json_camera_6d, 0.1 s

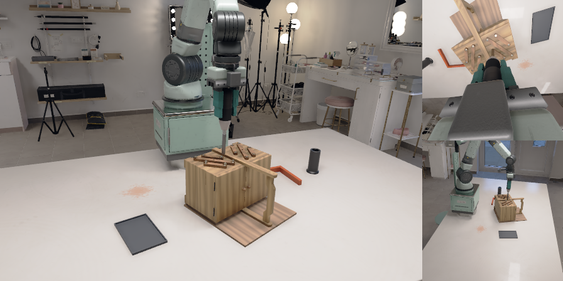R 40 -80 883, -2 94 35, -87 16 -46, 35. Camera 549, 2 -94 -35
{"arm": {"position": [0.040, -0.080, 0.883], "rotation": [0.486, 0.315, -0.815, -0.874, 0.158, -0.460], "gripper": 0.035}}

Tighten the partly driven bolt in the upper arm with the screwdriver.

{"arm": {"position": [0.037, -0.078, 0.887], "rotation": [0.486, 0.315, -0.815, -0.874, 0.158, -0.460], "gripper": 0.000}}
